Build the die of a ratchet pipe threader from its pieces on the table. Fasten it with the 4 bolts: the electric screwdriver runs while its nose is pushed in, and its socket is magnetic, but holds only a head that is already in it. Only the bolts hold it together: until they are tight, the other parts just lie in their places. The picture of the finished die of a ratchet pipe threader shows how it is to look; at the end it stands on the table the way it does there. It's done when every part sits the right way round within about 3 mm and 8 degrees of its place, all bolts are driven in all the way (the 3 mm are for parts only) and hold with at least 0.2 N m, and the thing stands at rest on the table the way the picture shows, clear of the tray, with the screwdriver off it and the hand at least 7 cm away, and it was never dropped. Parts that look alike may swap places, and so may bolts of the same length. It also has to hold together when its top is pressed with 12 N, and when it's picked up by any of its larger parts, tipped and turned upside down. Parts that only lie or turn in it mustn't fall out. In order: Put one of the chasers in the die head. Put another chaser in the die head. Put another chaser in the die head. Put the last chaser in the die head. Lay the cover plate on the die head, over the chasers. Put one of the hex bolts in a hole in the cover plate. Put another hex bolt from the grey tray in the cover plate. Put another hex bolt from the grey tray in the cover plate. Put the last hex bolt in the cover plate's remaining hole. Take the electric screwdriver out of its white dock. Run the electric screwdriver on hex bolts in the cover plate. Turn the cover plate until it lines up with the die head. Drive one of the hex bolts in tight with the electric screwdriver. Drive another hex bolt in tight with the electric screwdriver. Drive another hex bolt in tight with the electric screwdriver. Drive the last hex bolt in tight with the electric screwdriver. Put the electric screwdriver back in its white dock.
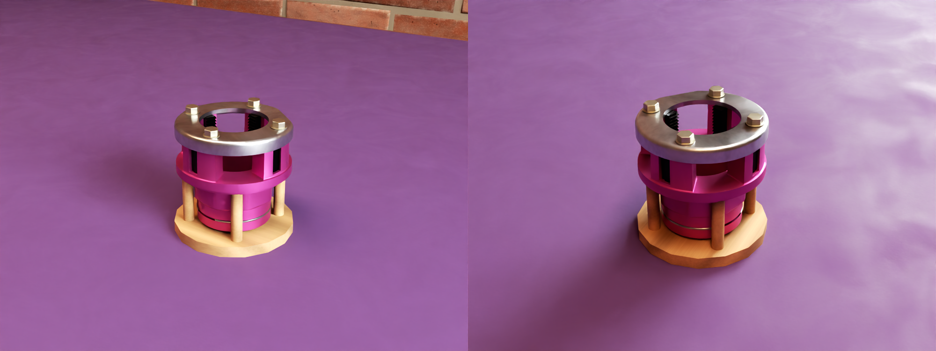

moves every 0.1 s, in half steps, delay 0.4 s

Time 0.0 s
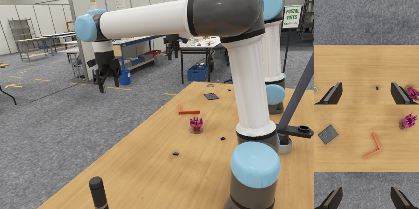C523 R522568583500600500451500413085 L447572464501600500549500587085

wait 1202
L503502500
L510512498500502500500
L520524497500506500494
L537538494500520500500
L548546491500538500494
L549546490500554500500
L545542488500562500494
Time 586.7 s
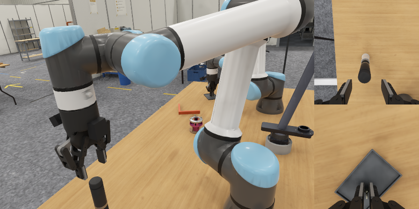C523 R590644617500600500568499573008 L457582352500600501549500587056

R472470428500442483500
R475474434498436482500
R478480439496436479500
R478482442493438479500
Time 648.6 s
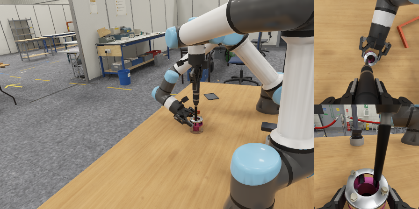C523 R542638501567541438432499427067 L542586495499600503549498587032

hold
hold
hold
hold
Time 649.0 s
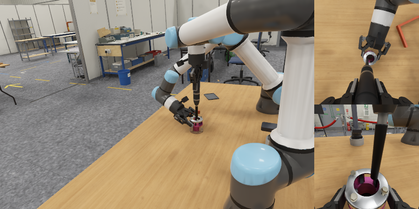C523 R542638501567541438432499427067 L542586495499600503549498587032

hold
hold
L499504496
L500494494
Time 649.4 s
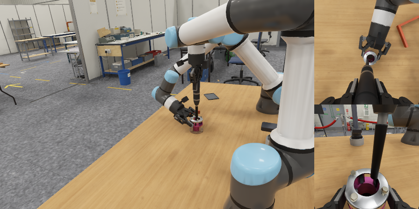C523 R542638501567541438432499427067 L542586495500600502549498587032

L500488494
L500486497
L500484497
L500488497
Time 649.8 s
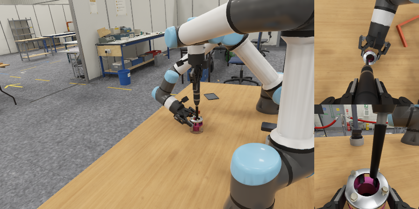C523 R542638501567541438432499427067 L542585495500600503549498587032

L500490497
hold
hold
hold
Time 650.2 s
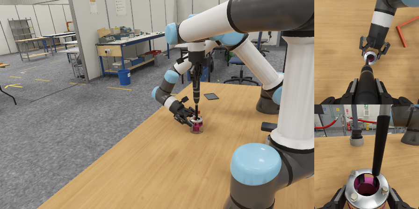C523 R542638501567541438432499427067 L542582494499600502549499587031

hold
hold
hold
hold
hold
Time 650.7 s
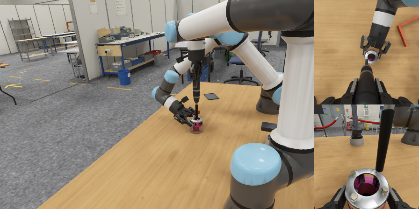C523 R542638501567541438432499427067 L542582494499600500549500587031

hold
hold
hold
hold
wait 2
